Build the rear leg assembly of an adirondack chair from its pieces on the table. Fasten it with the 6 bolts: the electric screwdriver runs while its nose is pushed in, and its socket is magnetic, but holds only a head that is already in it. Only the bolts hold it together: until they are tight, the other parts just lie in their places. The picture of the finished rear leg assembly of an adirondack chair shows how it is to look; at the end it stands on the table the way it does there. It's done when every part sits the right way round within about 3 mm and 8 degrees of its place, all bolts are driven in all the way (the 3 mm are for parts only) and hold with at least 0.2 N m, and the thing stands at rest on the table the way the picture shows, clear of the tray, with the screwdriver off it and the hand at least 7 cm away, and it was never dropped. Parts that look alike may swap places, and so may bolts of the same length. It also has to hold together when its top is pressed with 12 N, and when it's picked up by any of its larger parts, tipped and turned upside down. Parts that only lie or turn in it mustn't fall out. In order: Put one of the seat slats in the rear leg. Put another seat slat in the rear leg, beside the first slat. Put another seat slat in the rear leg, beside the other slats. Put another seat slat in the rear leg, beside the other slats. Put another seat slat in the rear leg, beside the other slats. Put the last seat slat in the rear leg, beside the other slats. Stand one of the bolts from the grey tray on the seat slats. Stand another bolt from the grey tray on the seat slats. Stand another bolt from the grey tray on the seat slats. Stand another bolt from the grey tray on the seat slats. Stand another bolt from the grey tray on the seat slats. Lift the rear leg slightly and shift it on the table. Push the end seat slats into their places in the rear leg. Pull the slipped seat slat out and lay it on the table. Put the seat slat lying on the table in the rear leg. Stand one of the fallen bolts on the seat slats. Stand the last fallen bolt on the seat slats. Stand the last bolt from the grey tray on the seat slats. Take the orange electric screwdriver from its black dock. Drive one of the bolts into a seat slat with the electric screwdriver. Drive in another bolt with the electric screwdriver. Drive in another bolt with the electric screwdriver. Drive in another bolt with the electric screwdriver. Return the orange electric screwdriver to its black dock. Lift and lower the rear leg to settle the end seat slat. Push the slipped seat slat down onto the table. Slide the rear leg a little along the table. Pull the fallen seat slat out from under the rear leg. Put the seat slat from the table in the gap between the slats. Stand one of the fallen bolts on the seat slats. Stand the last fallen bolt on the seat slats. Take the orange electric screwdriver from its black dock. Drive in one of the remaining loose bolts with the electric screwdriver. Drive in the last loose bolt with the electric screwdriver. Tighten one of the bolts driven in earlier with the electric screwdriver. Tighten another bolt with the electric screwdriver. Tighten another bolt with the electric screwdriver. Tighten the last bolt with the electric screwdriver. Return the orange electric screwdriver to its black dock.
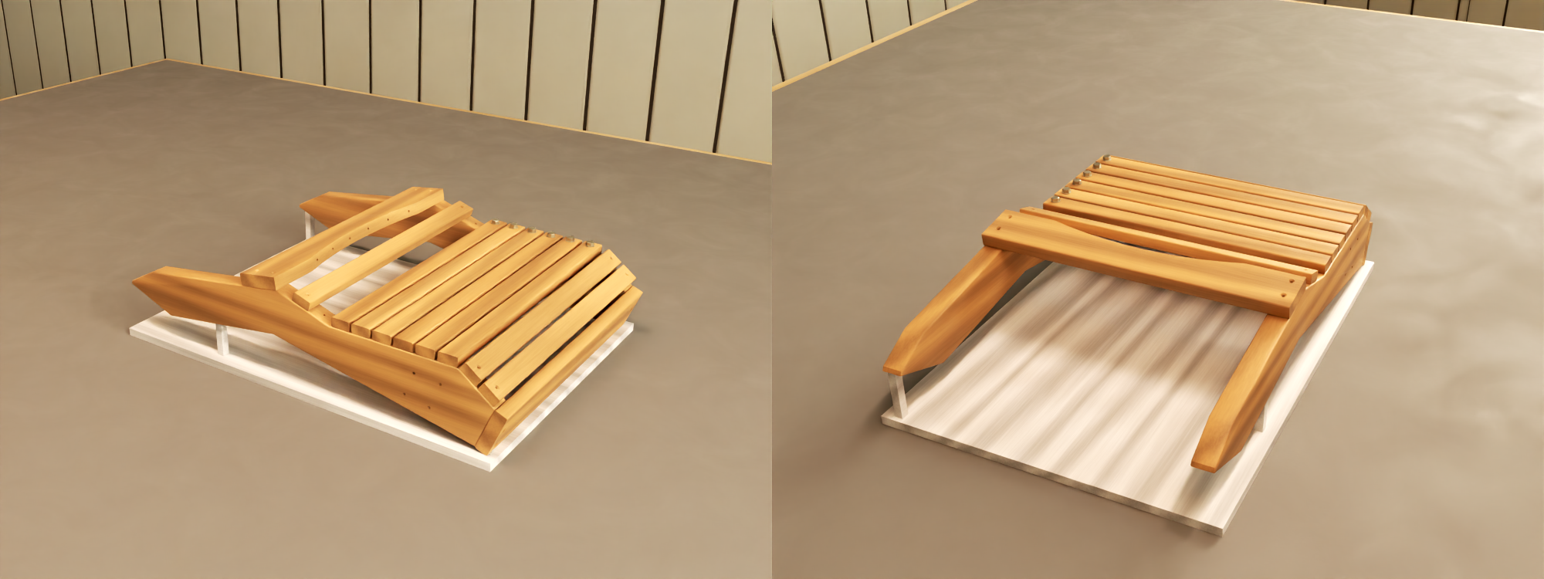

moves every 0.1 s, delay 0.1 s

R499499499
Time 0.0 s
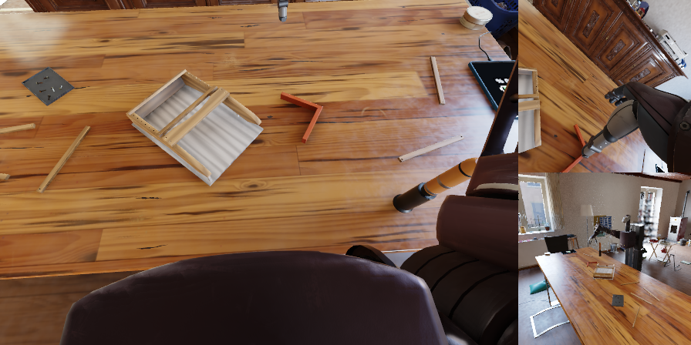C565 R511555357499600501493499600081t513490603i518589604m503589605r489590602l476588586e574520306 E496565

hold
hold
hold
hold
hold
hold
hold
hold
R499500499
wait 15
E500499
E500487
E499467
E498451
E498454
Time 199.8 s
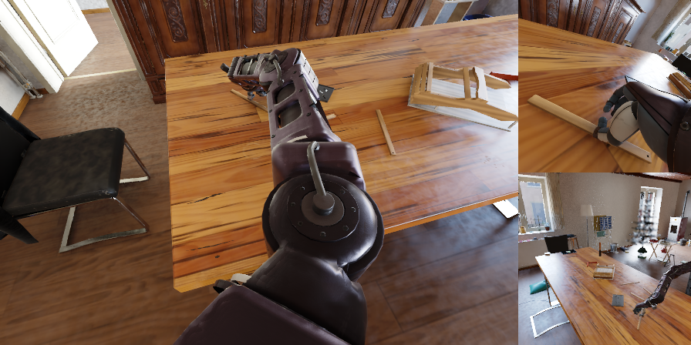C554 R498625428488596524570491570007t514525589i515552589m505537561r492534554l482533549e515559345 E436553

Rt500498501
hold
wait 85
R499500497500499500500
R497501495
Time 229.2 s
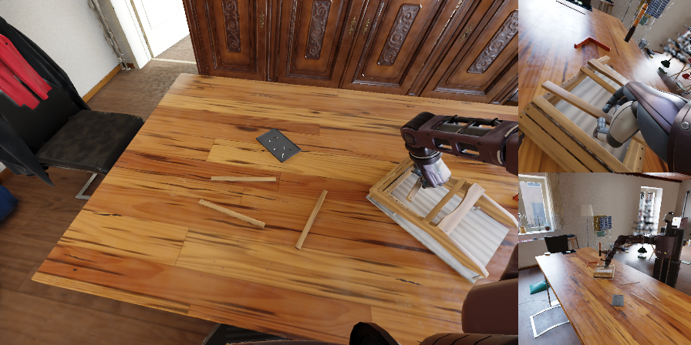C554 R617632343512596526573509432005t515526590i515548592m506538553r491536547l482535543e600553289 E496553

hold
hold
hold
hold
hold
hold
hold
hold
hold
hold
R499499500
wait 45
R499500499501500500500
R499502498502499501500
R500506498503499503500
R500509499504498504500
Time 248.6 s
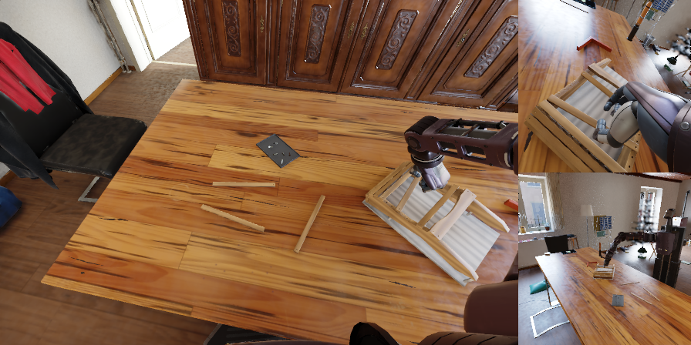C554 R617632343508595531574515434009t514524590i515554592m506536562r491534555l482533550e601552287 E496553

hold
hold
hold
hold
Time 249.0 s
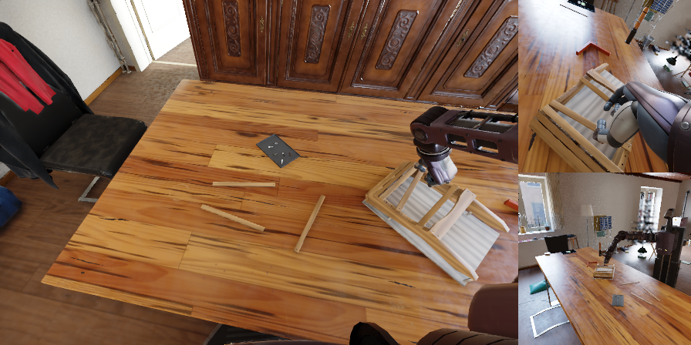C554 R617627343508595531574515434009t514524590i515554592m506536562r491534555l482533550e602550286 E496553

B496504498
B486514495
B477523492
B474526492
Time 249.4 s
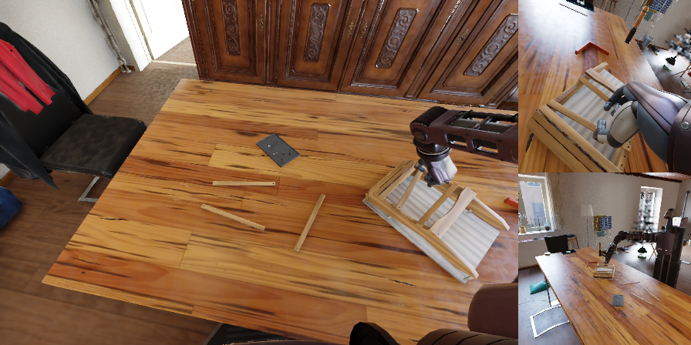C554 R616628342507595530574515434009t514524590i515554592m506536562r491534555l482533550e601549284 E496553

B479520493
B489512496
B497511495
B500518492
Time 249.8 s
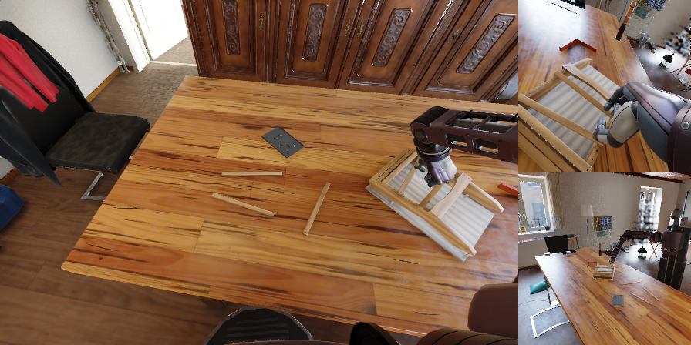C553 R617626343508595531574515434009t514524590i515554592m506536562r491534555l482533550e604550288 E496553

B500522490
R494495497 B499516493
hold
hold
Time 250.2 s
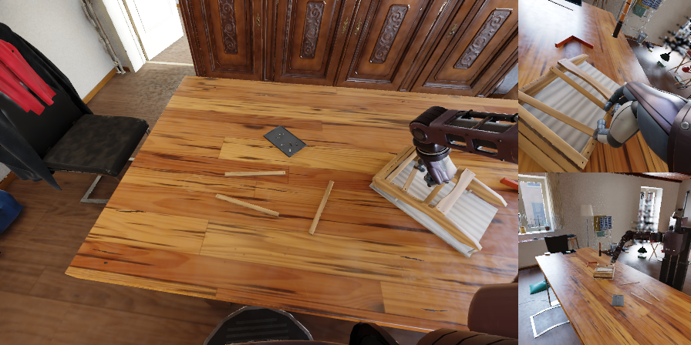C554 R617627343508595531574515434009t514524590i515554592m506536562r491534555l482533550e604550286 E496553

hold
hold
hold
hold
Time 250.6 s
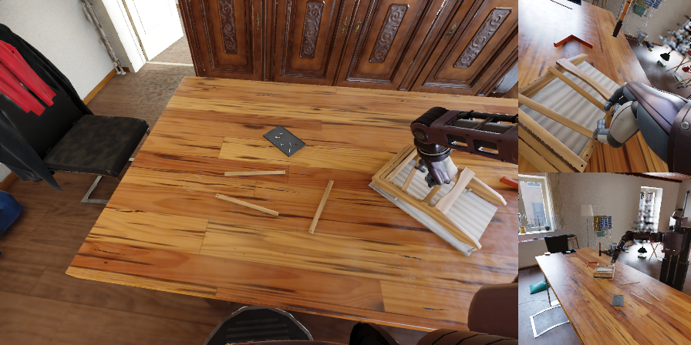C554 R617628342508595531574515434009t514524590i515554592m506536562r491534555l482533550e602550285 E496553

hold
hold
hold
hold
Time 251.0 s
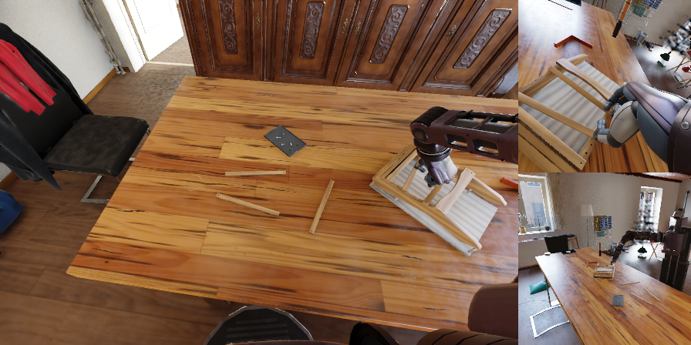C554 R617627343508595531574515434009t514524590i515554592m506536562r491534555l482533550e602550286 E496553

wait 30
R498501500t499490501i498510500
R496505502501501501500
R493510506501503503500t499491501i499509500
R491516510502504504500t500497499
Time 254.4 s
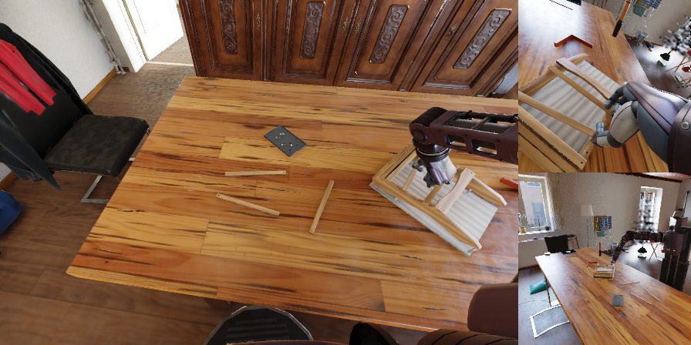C554 R616628343508595531573516434019t514517591i514561592m506536562r491534555l482533550e602550286 E496553

R490517512502504504500
R492514508502503504500
R495507504
hold
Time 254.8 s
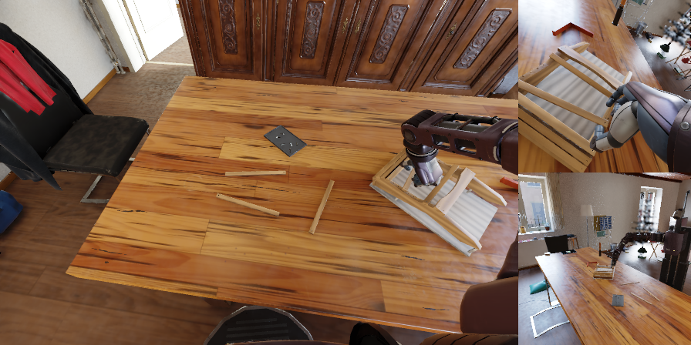C554 R613634347504594533569521431024t514514590i513565592m506536562r491534555l482533550e598554290 E496553

hold
R499499499
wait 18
R499500500
R499502500
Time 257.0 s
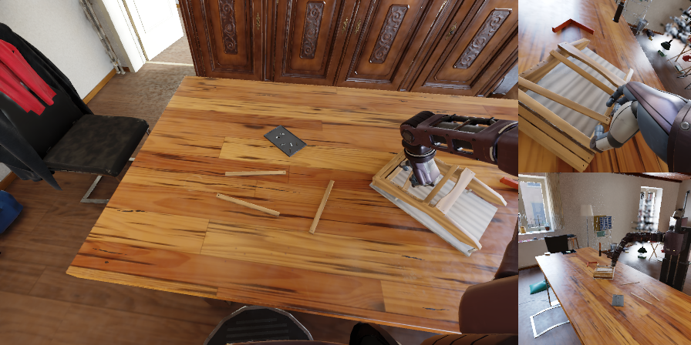C554 R613635347503594533568522431024t514514590i513565592m506536562r491534555l482533550e598555291 E496553

R499506500500501500500
R499513500
R498519500501501501500
R498518500
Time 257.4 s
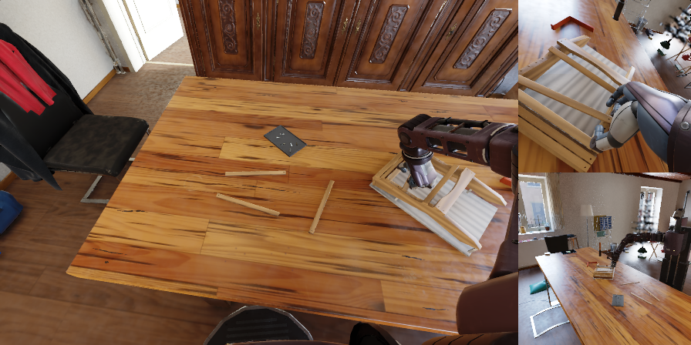C554 R613639348503594533568522430024t514514590i513565592m506536562r491534555l482533550e597556292 E496553

R498514500
R497509501
R495505504
R493501506
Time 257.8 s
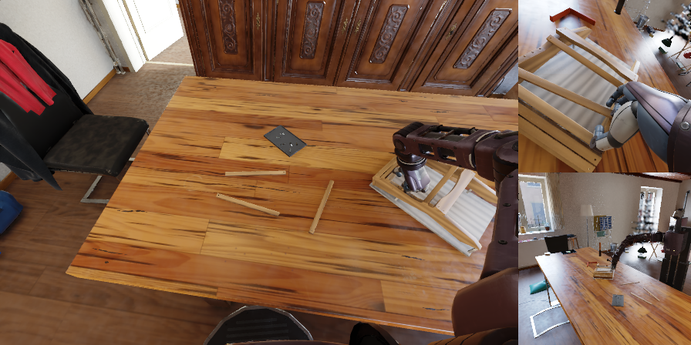C554 R612644349503594534567523430024t514514590i513565592m506536562r491534555l482533550e595560293 E496553

R493499507
R493499507
R492500506
R493499505
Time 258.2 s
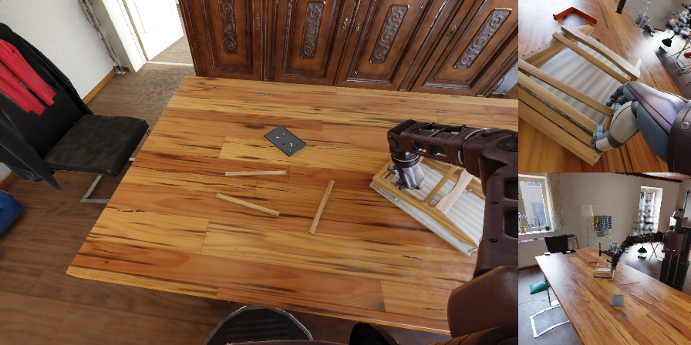C554 R610644351503594534567523430024t514514590i513565592m506536562r491534555l482533550e592562296 E496553

R494499505
R496499504
R497499502
hold
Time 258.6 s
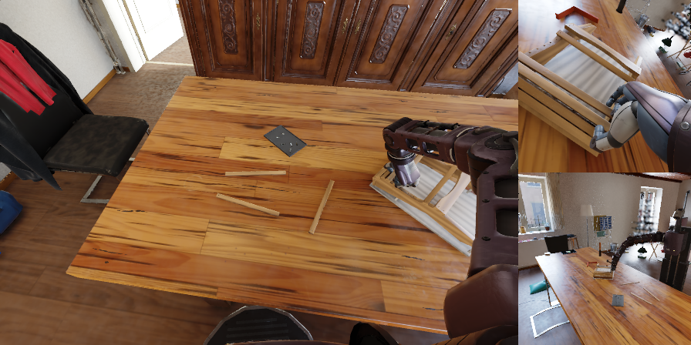C554 R608644353503594534567523430024t514514590i513565592m506536562r491534555l482533550e590563297 E496553

hold
hold
hold
hold
hold
R499499499
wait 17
R498499500
hold
hold
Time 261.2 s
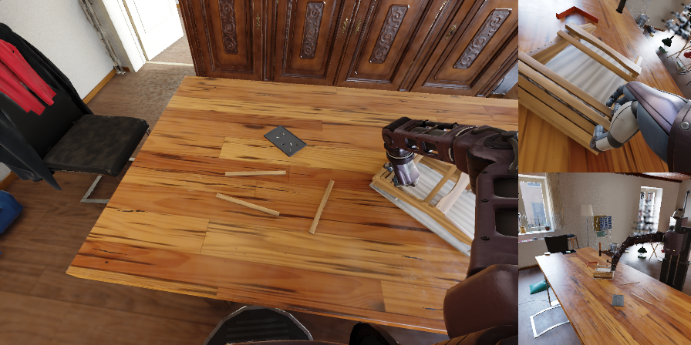C554 R607644354503594534567523430024t514514590i513565592m506536562r491534555l482533550e590563298 E496553

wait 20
R500498499
R500496498
R500493498
R500490498
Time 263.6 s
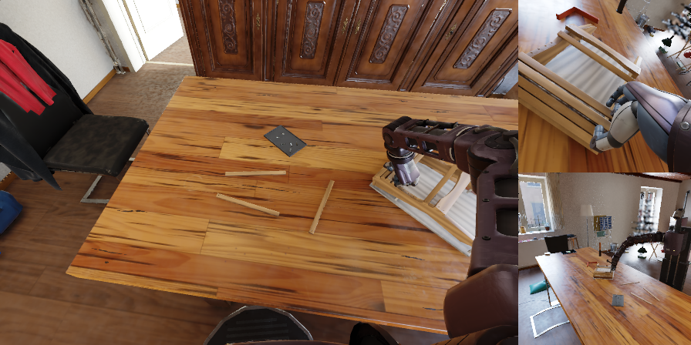C554 R607644354503594534567523430024t514514590i513565592m506536562r491534555l482533550e590562297 E496553

R500486498e503489499
R500483499
R499479499
R499482499
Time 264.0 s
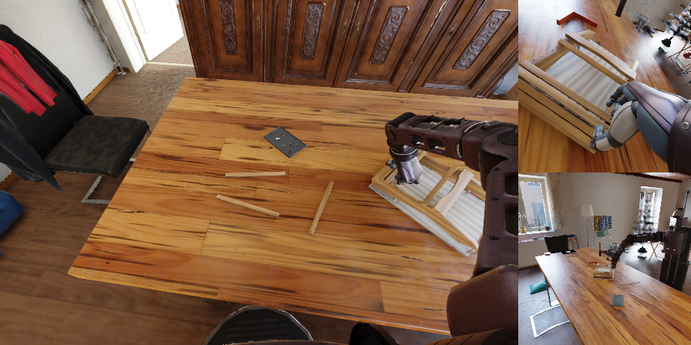C554 R608640353503594534567523430024t514514590i513565592m506536562r491534555l482533550e591560297 E496553

R499486499
R499493499
hold
hold
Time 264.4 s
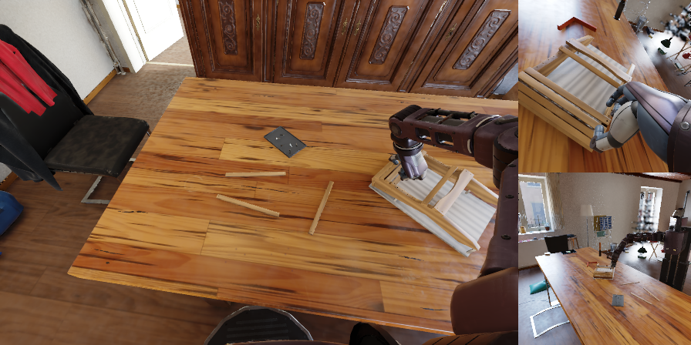C554 R608635353503594534567523430024t514514590i513565592m506536562r491534555l482533550e593557296 E496553

hold
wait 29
R499495499
R499481500
R499472500
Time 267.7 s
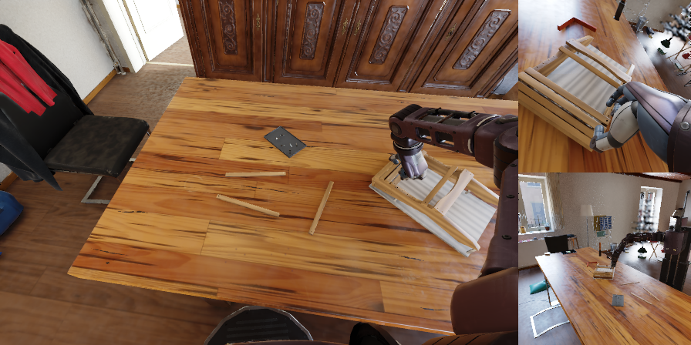C554 R608634353503594534567523430024t514514590i513565592m506536562r491534555l482533550e593556295 E496553

R499478499
R499491499
hold
hold
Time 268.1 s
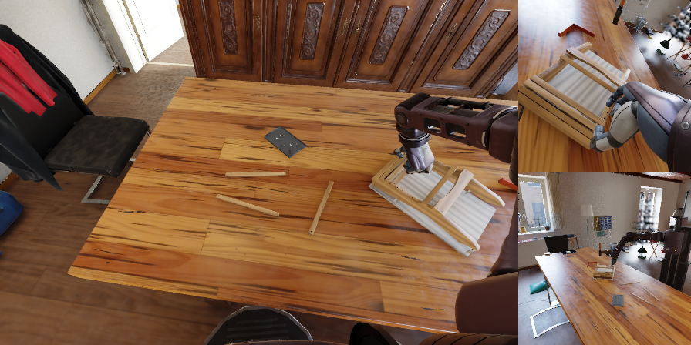C554 R608628354503594534567523430024t514514590i513565592m506536562r491534555l482533550e595553294 E496553

hold
B500499500
B499496500
B499492501
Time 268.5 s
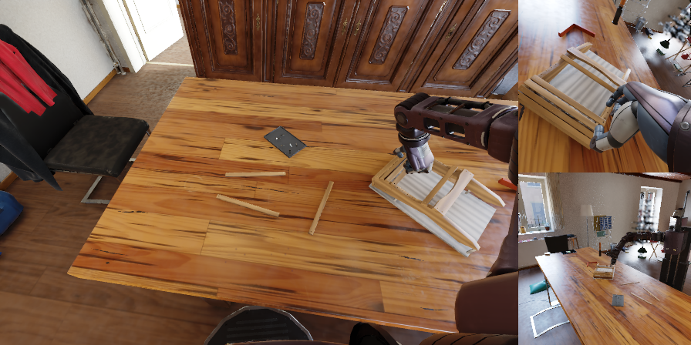C554 R608628354503594534567523430024t514514590i513565592m506536562r491534555l482533550e595553294 E496553

B498488502
B498484502
B497480502
B497476502
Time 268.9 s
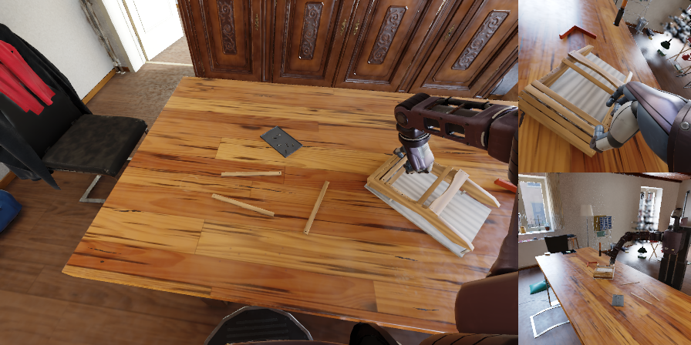C554 R608628354503594534567523430024t514514590i513565592m506536562r491534555l482533550e594553294 E496553

B496472503
B496468503
B495464504
B495460504
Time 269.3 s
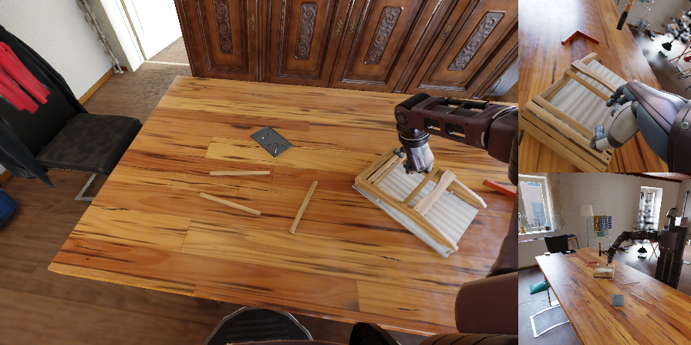C554 R608628354503594534567523430024t514514590i513565592m506536562r491534555l482533550e593553294 E496553

B494457505
B494454505
B493451506
B493449506
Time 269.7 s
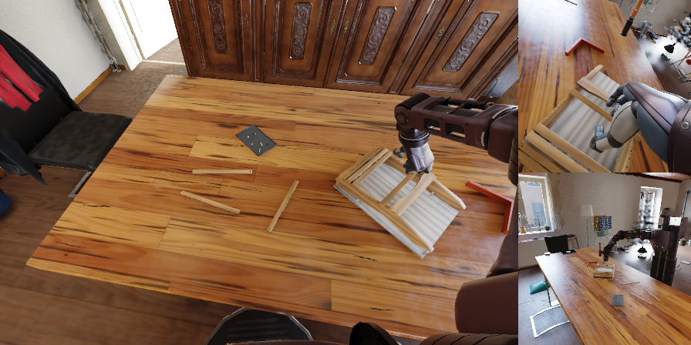C554 R608628354503594534567523430024t514514590i513565592m506536562r491534555l482533550e593553294 E496553

B492446506
B492443506
B492441506
B492439506
